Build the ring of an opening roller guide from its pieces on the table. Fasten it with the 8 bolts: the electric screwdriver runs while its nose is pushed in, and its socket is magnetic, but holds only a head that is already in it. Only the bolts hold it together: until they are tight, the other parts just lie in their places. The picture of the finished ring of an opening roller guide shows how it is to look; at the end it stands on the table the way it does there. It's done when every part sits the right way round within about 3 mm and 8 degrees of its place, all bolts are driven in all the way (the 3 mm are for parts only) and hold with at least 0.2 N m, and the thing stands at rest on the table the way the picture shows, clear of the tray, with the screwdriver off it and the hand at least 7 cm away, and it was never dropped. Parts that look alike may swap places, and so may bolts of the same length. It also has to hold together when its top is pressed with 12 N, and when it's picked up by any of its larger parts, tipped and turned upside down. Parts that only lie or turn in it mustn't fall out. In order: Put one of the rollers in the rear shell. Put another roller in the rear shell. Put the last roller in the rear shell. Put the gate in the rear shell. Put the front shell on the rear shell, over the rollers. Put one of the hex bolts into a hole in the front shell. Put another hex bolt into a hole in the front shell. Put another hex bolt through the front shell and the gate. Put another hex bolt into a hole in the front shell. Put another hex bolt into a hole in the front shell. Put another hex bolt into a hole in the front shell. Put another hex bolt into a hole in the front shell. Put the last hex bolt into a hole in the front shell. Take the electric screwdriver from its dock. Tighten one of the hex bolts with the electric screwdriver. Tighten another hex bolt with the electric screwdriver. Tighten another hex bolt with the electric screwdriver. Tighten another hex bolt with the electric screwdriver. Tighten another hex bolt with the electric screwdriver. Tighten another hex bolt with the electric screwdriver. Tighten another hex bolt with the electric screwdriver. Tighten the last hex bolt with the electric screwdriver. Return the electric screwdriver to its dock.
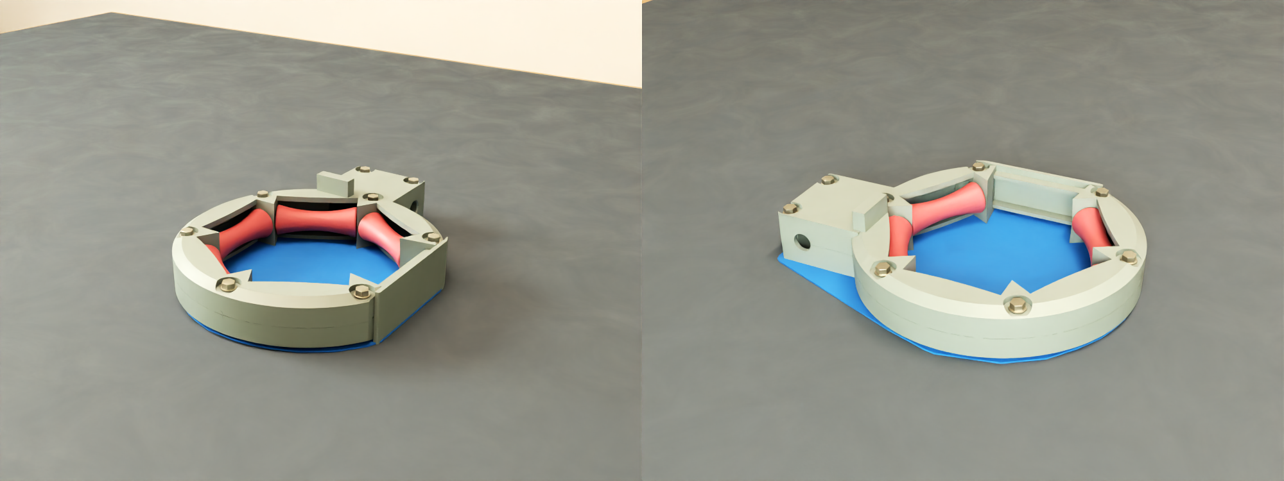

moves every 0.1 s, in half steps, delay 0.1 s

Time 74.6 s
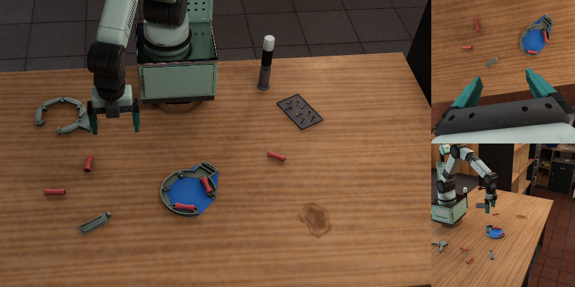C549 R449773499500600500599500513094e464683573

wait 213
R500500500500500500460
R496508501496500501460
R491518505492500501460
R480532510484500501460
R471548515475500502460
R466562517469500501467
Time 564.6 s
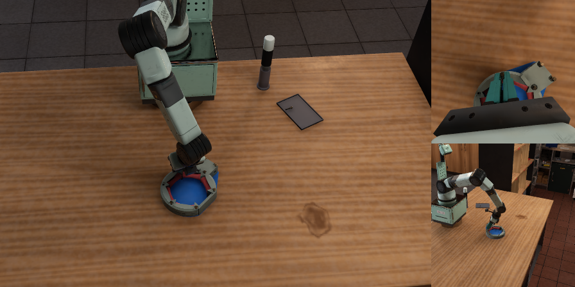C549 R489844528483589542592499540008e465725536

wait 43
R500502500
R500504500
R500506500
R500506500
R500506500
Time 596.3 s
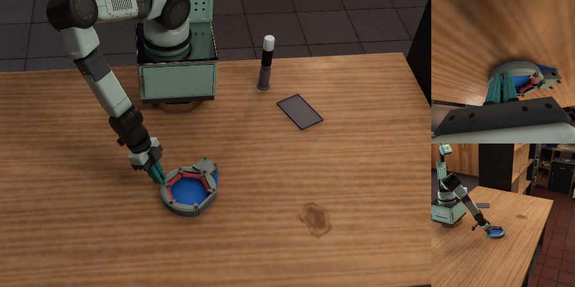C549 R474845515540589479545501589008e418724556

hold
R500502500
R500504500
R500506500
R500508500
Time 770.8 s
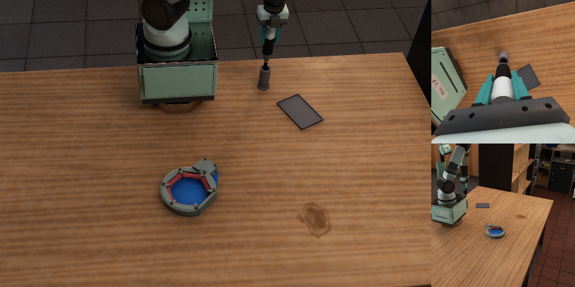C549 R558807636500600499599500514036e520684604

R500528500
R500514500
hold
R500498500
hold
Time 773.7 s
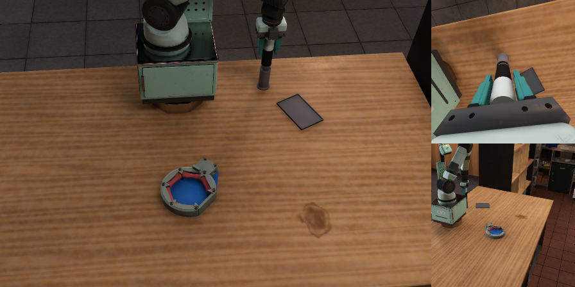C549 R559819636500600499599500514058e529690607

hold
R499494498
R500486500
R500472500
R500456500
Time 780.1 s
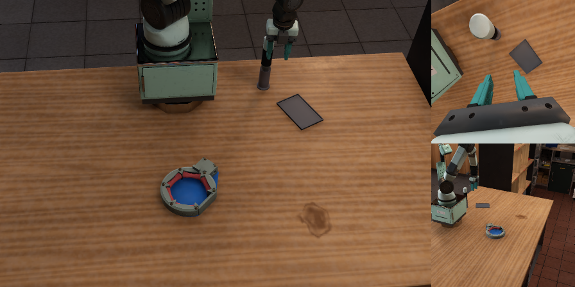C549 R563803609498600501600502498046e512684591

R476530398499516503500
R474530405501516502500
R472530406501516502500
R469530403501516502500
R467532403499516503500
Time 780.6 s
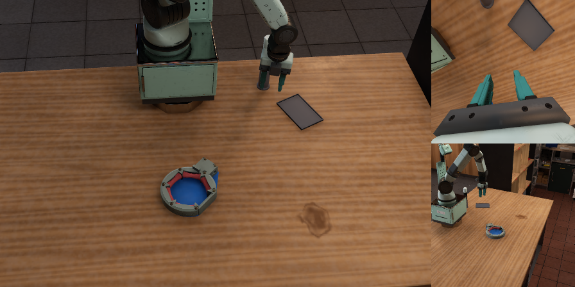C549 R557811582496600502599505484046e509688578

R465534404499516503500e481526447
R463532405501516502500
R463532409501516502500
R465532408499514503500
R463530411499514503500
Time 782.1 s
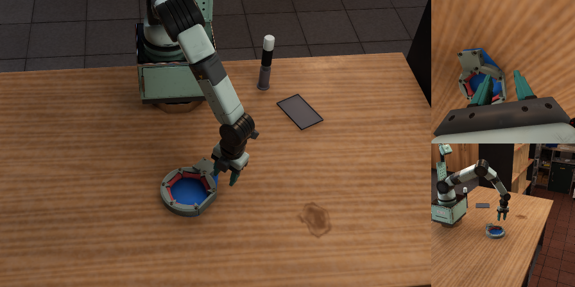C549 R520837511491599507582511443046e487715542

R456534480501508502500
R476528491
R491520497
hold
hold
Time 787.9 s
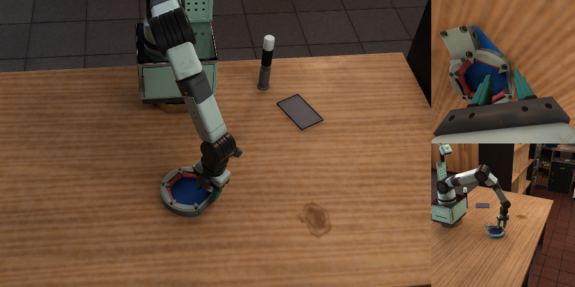C549 R509848506490599508578512439046e484722537

R499530498e496524489
R499528498
R499522498
R500514500
hold
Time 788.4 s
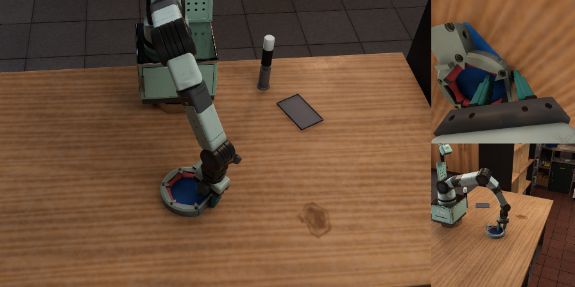C549 R509855506490599508578512439046e484728535

hold
R500500500499500498460
R500500500499500498460
R500500500500500500460
R501500502500500500463
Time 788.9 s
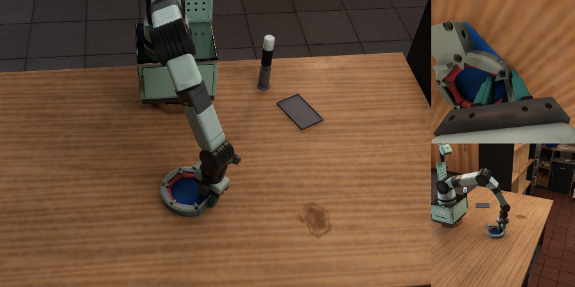C549 R509855505491599507578511439032e484729535

R499500503
hold
hold
hold
hold
hold
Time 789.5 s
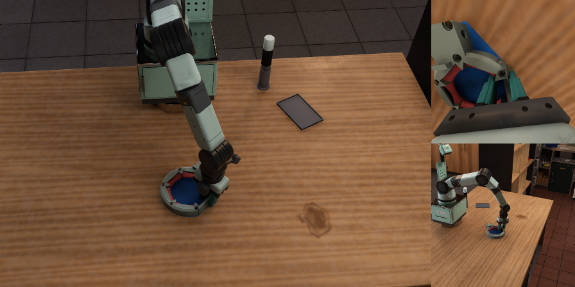C549 R509855505492600506579510439029e483728535

hold
hold
hold
hold
hold
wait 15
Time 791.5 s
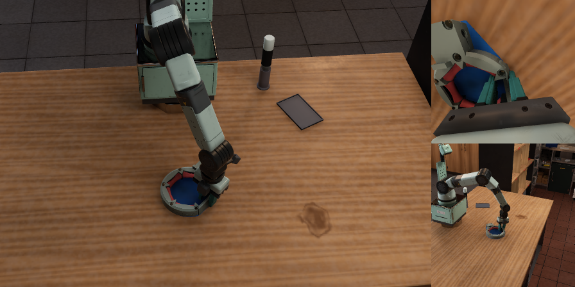C549 R509855505492599506579510440027e483729534

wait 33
R499502504501504504519
hold
hold
hold
hold
R500496500
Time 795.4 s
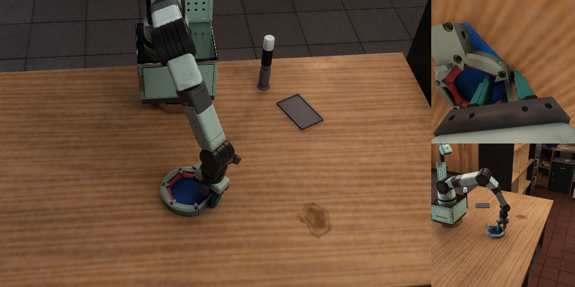C549 R509855506491599507578511439046e484729535

R500488500
R500478500
R500466500
R499454498
R497444499500500500514
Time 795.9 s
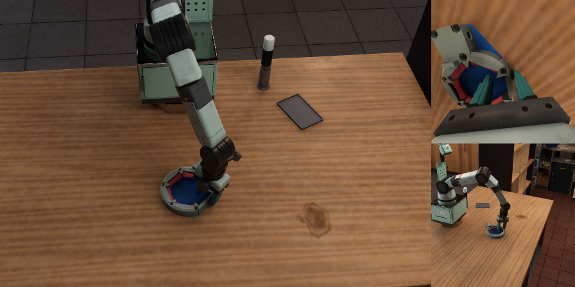C549 R509851506491599507578512439046e484725536

R500430500
R502416499
R502412499
R503416501e480452529
R501434502
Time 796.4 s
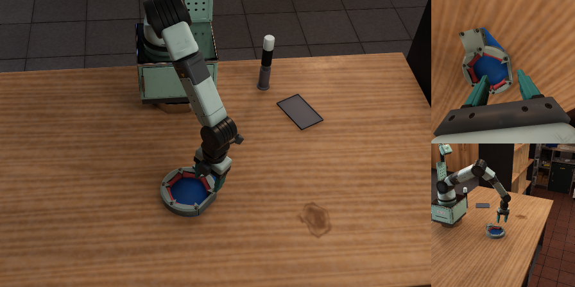C549 R509831505491599507578511439060e480711543

R500458500
R500478500
hold
R500500500
hold
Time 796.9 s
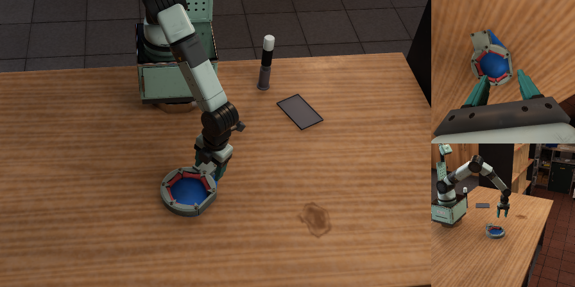C549 R509820506491599507578511438060e478705547

hold
hold
hold
hold
hold
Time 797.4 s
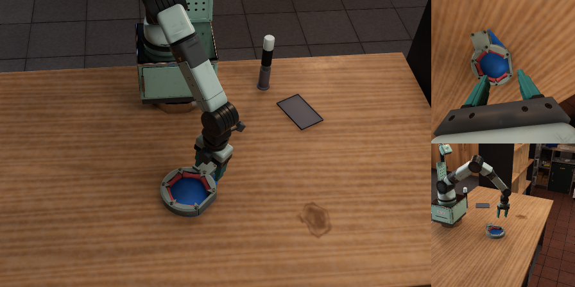C549 R509820506491599507578512438060e478705547

hold
hold
hold
hold
hold
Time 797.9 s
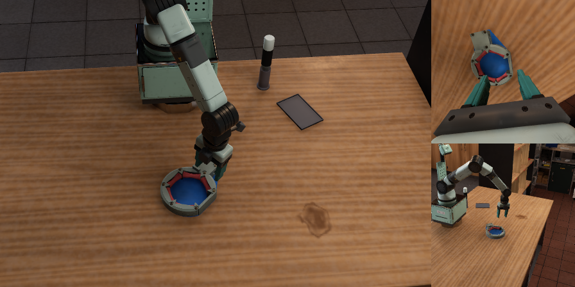C549 R509820506491599507578512438060e478705547

done
